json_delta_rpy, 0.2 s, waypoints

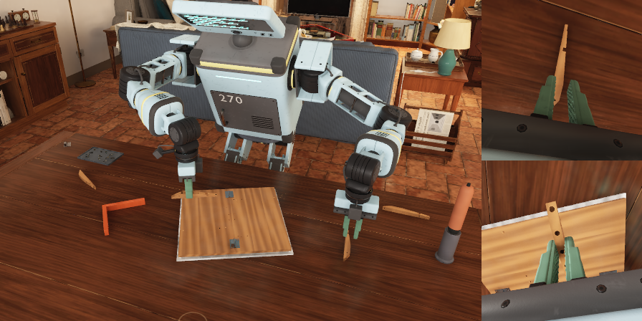R 565 -13 81, 0 1 -100, -91 -42 -1, 10. L 541 473 47, 0 0 -100, -5 100 0, 18. Base. Camera 1484 485 784, -82 -29 -50, -34 94 1

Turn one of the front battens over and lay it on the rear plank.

{"right": {"position": {"x": 0.1, "y": 0.0, "z": 0.0}, "grip": 0.00}, "left": {"position": {"x": 18.9, "y": 3.6, "z": -16.0}, "rotation": {"roll": 0.5, "pitch": 0.2, "yaw": 1.0}}}
